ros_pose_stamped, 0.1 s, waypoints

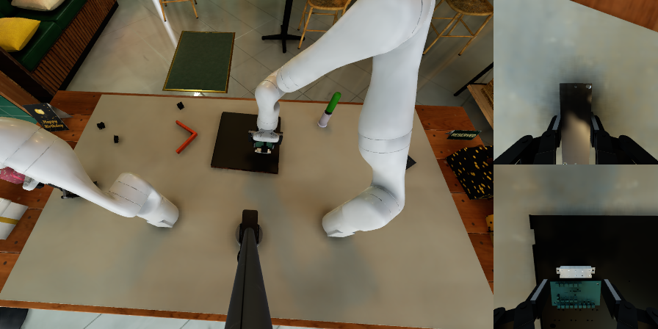R 367 -46 72, 1 0 -100, 6 100 0, 72. L 145 696 27, 0 1 -100, 95 30 0, 35. Camera -98 3 805, 45 2 -89, 5 -100 0
right_pose: {position: {x: 0.3672, y: -0.0458, z: 0.0723}, orientation: {x: 0.028, y: 1.000, z: 0.000, w: 0.005}}
right_gripper: {position: 0.0723}
left_pose: {position: {x: 0.1449, y: 0.6964, z: 0.0271}, orientation: {x: -0.593, y: -0.805, z: -0.003, w: 0.003}}
left_gripper: {position: 0.0351}

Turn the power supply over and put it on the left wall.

right_pose: {position: {x: 0.3671, y: -0.0463, z: 0.0803}, orientation: {x: 0.028, y: 1.000, z: -0.001, w: 0.003}}
right_gripper: {position: 0.0716}
left_pose: {position: {x: 0.1451, y: 0.6970, z: 0.0270}, orientation: {x: -0.595, y: -0.804, z: -0.004, w: 0.000}}
left_gripper: {position: 0.0004}
